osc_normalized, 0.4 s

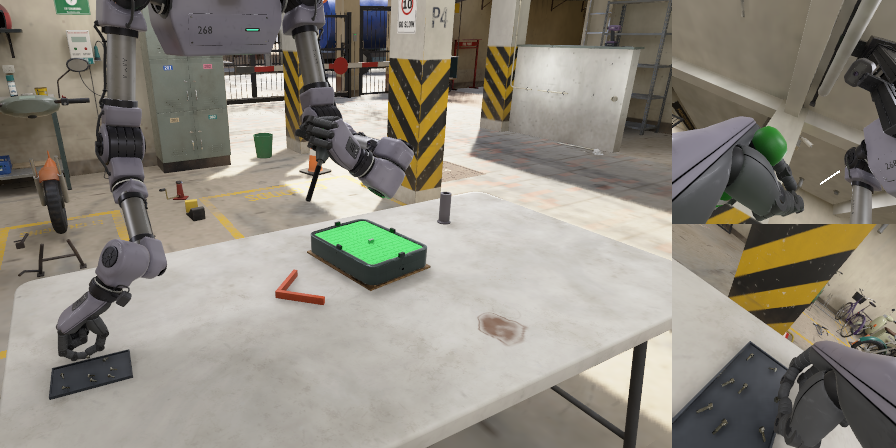R 275 -464 20, 0 1 -100, -19 -98 -1, 0, tips 15 40 107, 21 51 109, 5 45 64, -12 42 57, -28 40 52. L 363 19 457, -74 -65 19, -52 37 -77, 4, tips 15 -20 127, 19 -34 117, 5 -44 78, -11 -40 76, -27 -37 73. Base. Camera 1262 -525 641, -76 54 -37, 58 82 -1

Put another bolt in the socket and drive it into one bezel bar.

[0.001, 0.000, 0.022, 0.000, 0.000, 0.000, 1.00, 0.000, 0.000, 0.000, 0.000, 0.000, 0.000, 0.000, 0.000, 0.000, 0.000, 0.000, 0.000, -0.002, 0.001, 0.008, 0.000, 0.000, 0.000, 0.000, 0.000, 0.000, 1.00, 0.000, 0.000, 0.000, 0.000, -0.007, -0.003, 0.000, 0.000, 0.000, 0.000, 0.000, 0.000, 0.000, 0.000, 0.000, 0.000, 0.000, 0.000]
